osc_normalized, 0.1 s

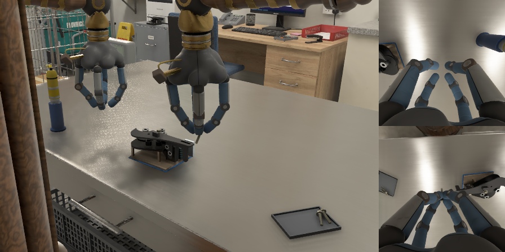R 436 -271 148, 5 -4 -100, 98 18 4, 6, tips 0 -9 179, 11 2 180, 1 17 178, -18 -1 178. L 676 44 108, 0 0 -100, -23 97 0, 29, tips 0 24 179, 24 0 179, 0 -24 179, -23 1 179. Base. Camera -404 -375 488, 92 14 -37, 15 -99 1

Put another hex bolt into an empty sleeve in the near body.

[0.068, 0.121, 0.015, -0.049, -0.084, 0.023, 1.00, 0.000, 0.000, 0.000, 0.000, 0.000, 0.000, 0.000, 0.000, 0.000, 0.000, 0.000, 0.000, 0.000, 0.000, 0.000, 0.000, 0.000, 0.000, 0.71, 0.000, 0.000, 0.000, 0.000, 0.000, 0.000, 0.000, 0.000, 0.000, 0.000, 0.000, 0.000, 0.000, 0.000, 0.000]
